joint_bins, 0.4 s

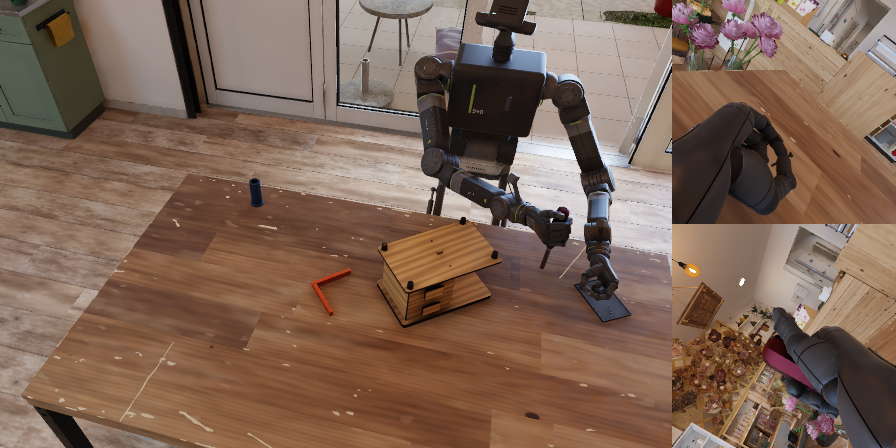R joints 58 -14 -46 54 22 4 105, 618 258 1123, 6 96 28, 99 -9 10, 0, tips 67 96 77, 21 34 81, 5 28 67, -11 27 62, -27 37 71. L joints 17 32 -9 89 11 -25 101, 628 343 874, 77 -56 -32, -59 -81 0, 0, tips 18 -41 105, 19 -54 107, 6 -45 62, -10 -43 56, -22 -42 51. Torso joints 284. Base. Camera 1743 -56 2065, -70 -20 -69, -27 96 -1

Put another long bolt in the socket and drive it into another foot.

128 128 128 128 128 128 128 0 128 128 128 128 128 128 128 128 128 128 128 128 128 128 128 163 162 57 91 191 209 133 0 128 128 128 128 128 128 128 128 128 128 128 128 128 128 128 128 128 128 128
